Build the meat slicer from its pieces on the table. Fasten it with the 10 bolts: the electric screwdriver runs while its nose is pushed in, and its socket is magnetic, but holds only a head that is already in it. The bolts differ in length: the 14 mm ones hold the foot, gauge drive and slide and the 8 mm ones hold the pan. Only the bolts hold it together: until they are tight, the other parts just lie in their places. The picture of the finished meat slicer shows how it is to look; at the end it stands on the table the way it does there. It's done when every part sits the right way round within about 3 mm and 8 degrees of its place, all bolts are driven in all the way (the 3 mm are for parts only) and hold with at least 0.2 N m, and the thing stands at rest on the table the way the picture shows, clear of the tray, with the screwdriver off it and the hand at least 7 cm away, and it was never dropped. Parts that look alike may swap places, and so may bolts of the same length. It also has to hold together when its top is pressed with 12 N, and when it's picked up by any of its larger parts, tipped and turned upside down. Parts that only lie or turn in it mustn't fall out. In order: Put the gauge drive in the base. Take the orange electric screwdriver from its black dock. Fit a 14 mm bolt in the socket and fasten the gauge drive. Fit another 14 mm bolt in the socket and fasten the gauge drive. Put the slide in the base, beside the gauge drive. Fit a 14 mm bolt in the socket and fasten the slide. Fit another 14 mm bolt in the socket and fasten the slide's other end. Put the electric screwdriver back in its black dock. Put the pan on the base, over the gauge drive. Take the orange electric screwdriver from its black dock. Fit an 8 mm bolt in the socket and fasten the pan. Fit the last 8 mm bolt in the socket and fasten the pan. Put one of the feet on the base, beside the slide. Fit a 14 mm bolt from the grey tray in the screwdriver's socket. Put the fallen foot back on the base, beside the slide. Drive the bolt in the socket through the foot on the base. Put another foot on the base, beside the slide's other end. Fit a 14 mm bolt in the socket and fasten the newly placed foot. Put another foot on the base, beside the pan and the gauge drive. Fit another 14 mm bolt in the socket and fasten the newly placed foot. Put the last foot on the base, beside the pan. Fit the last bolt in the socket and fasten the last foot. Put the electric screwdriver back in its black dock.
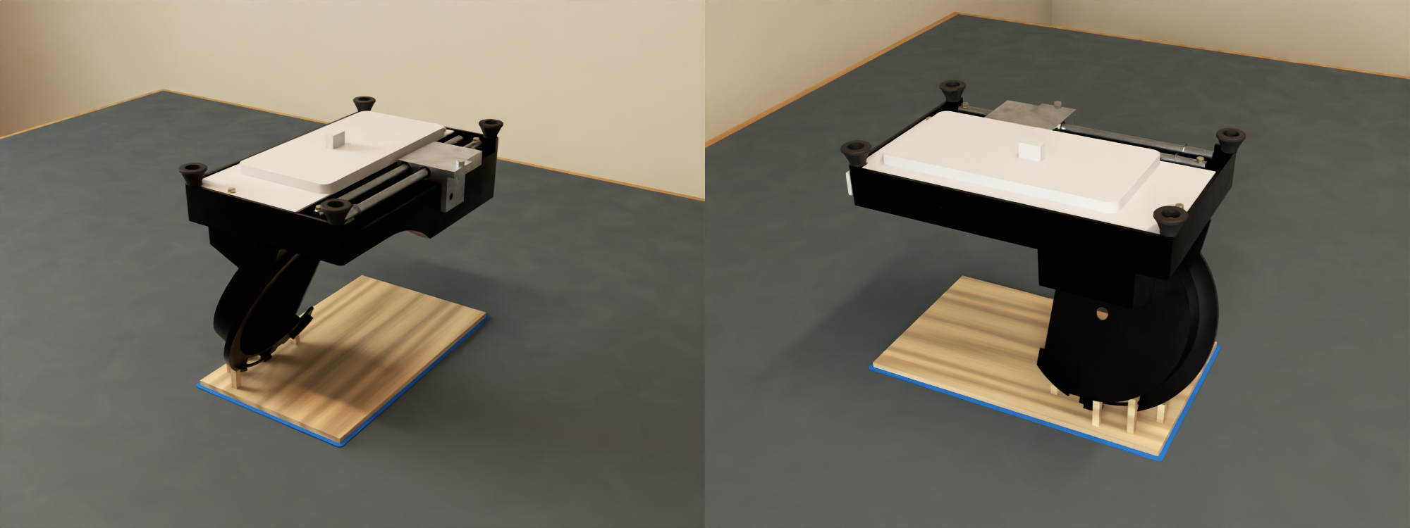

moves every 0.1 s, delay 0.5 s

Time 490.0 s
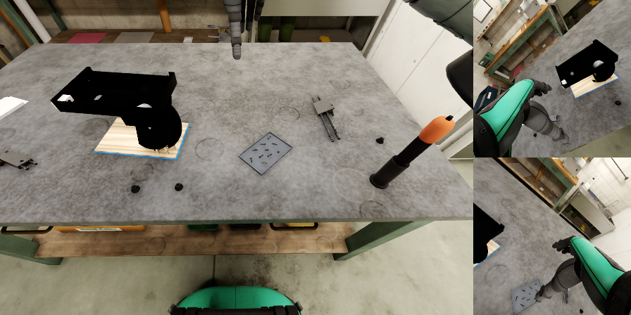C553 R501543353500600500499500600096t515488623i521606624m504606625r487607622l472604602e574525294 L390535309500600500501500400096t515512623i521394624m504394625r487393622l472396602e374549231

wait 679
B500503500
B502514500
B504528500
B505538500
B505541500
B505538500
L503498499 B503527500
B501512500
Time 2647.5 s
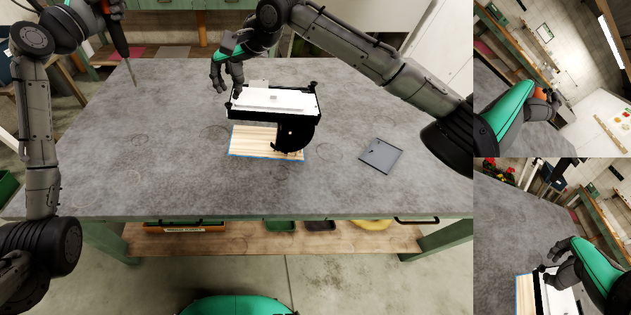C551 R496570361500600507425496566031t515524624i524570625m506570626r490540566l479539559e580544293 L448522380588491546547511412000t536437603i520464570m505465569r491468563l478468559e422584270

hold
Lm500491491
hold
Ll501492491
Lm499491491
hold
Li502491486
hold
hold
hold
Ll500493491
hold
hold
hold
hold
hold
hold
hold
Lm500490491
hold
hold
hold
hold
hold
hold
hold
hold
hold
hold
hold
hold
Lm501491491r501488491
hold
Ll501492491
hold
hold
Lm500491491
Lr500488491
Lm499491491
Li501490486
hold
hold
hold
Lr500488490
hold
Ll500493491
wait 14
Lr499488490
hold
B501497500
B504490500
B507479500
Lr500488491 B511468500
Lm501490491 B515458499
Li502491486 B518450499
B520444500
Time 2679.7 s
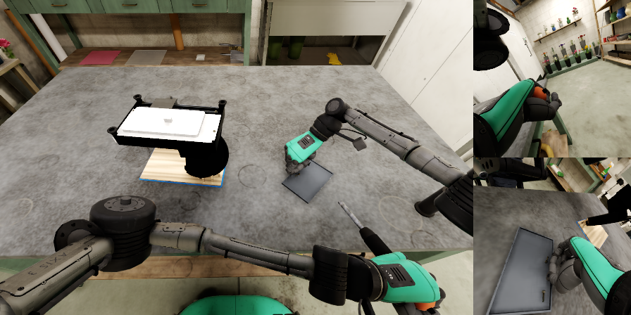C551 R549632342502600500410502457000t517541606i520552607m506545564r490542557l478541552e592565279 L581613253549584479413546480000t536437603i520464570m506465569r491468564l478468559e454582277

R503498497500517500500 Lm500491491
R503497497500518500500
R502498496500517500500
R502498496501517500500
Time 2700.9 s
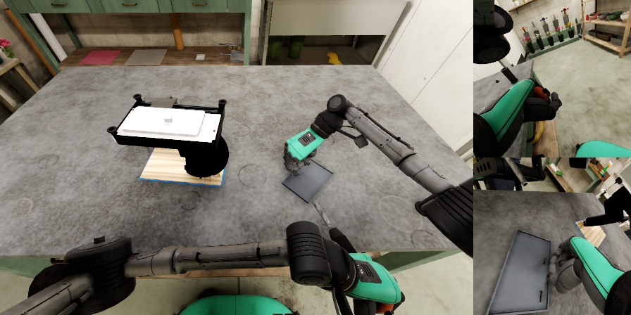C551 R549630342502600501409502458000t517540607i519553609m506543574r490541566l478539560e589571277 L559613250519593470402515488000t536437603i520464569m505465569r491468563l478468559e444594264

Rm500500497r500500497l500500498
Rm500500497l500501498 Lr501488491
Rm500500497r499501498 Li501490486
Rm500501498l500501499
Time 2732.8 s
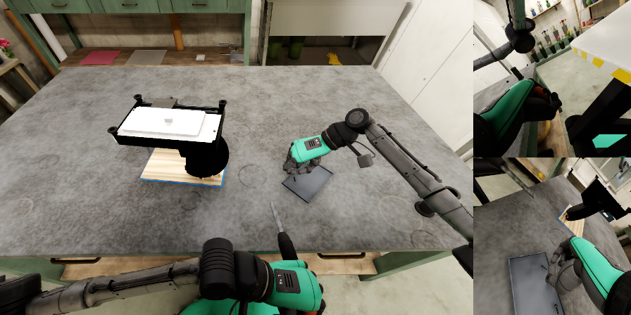C551 R546625335495600500400495498000t517537606i518557608m507543574r490540566l478539560e598580260 L533620248523595477403524500000t536437603i520464569m506465569r491468563l478468559e415594252

L500499500
hold
hold
hold
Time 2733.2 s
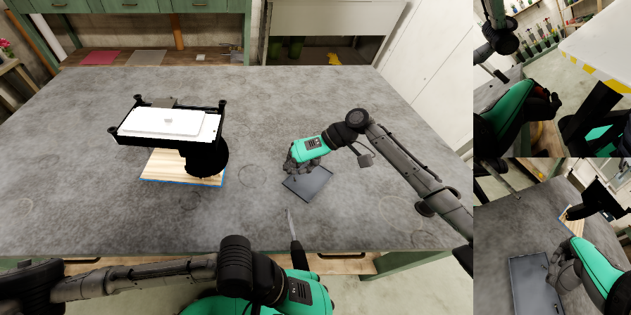C551 R547625335495600500400495498000t517537606i518557608m507543574r490540566l478539560e599580260 L533621246517595476402520507000t536437603i520464569m506465569r491468563l478468559e419594255

hold
hold
hold
hold
hold
Lr499488491
hold
hold
hold
hold
Lr500488491
Lm500491491
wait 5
R500503499500501500500
R500509499
R499514499500501500500 Lr501488490
R499516499500501500500 Ll500493491
R500513500500501500500
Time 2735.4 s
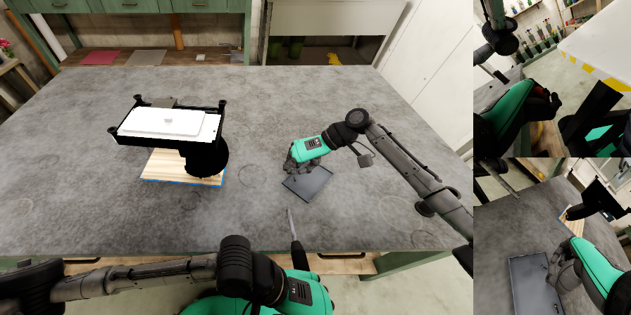C551 R547625335495600500400495498000t517537606i518557608m507543574r490540566l478539560e599580260 L533621246518595476402520508000t536437603i520464569m506465569r490468563l478468559e419594255

R500508500
R500503500
hold
hold
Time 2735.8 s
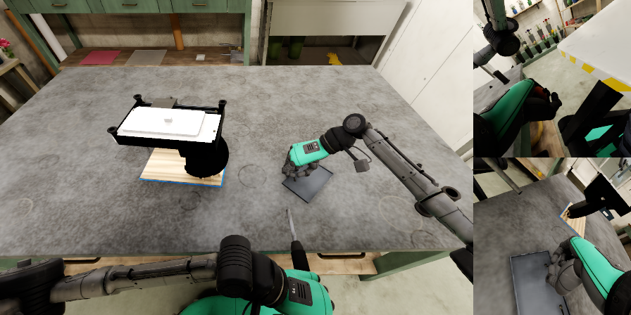C551 R546629335495600500400495500000t517537606i518557608m507543574r490540566l478539560e598581260 L533621246518595476402520508000t536437603i520464569m506465569r491468563l478468559e419594255

hold
R500500500
Lr500488491
hold
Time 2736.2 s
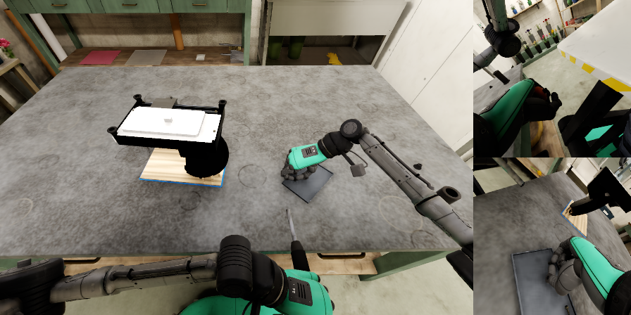C551 R546632335495600500400495500000t517537606i518557608m507543574r490540566l478539560e597582259 L533621246518595476402520508000t536437603i520464569m506465569r491468563l478468559e419594255

Ll501492491
hold
hold
Lm499490492
hold
R500501500
Ll500493491
R500502500
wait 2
Rt500504500i500496500
Lm500491492
Rt500504500i500495500
Rt500500499i500499499
Rt501502498i501497498m500500498r500500498l501500498
Rt501503498i501496498m500500497r500500497
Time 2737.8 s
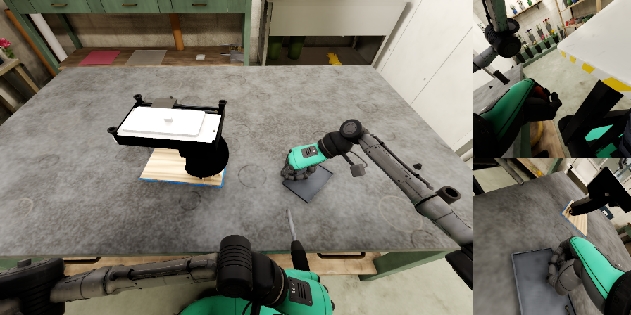C551 R546633335495600500400495500000t517538606i519556608m507543574r490540566l478539560e597582259 L533621246518595476402520508000t536437603i520464569m505465569r491468563l478468559e419594255

R501502499m500500497l501500497
Rm500500497r500500497 Lm500491491
Rm500500497r500500497l500500498
Rm500500497r500500497l500500498
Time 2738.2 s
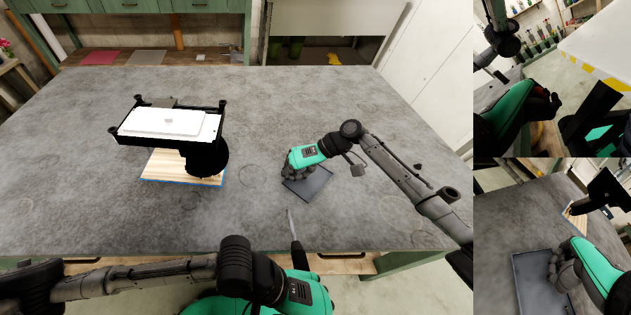C551 R546633335494600500400494500000t517540606i519554608m507543574r490541565l479539559e597582259 L533621246518595476402520508000t536437603i520464569m505465569r491468563l478468559e419594255

Rm500500497r500500497l500500498 Lr499488490
Rm500500497l500501498
Rm500500497r500501498l500501498
Rm500501498e494506498 Li502491486l500492492
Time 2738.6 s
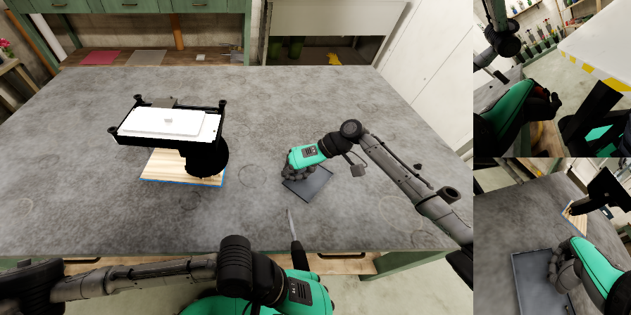C551 R546633335494600500400494500000t518541606i519554608m507543570r490540562l479539556e597582259 L533621246518595476402520508000t536437603i520464569m505465569r491468563l478468559e419594255

Rr499501499l500501499
Rm500501499r499501499
hold
Lr500488491
